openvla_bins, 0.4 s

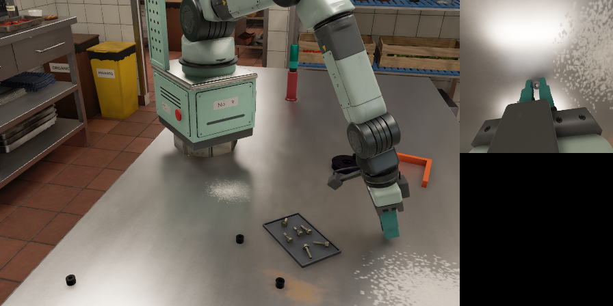R 332 157 850, 30 86 42, -8 46 -88, 15. Camera 1318, 0 -89 -46

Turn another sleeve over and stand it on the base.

132 127 128 128 84 166 1
